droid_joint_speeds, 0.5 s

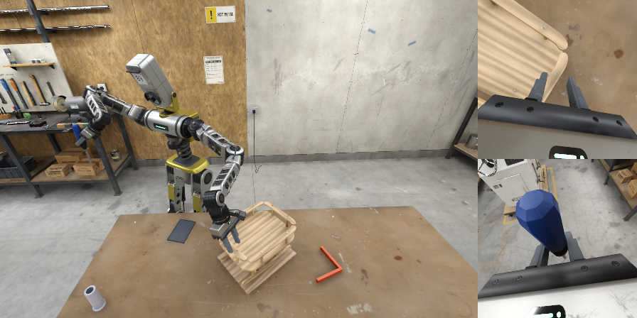R joints 139 46 -123 130 -102 108 -54, 403 -305 438, 43 -67 -60, -84 -54 0, 32. L joints 63 74 -61 62 -117 85 -103, 415 662 228, -1 33 -94, 100 -1 -1, 39. Torso joints 477. Base. Camera 880 1004 944, -72 -47 -51, -52 85 -4

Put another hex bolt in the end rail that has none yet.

[0.00, 0.00, 0.00, 0.00, 0.00, 0.00, 0.00, 0.80, 0.09, 0.05, 0.13, -0.14, 0.49, 0.29, -0.80, 0.64, 0.000, 0.000, 0.000, 0.000]
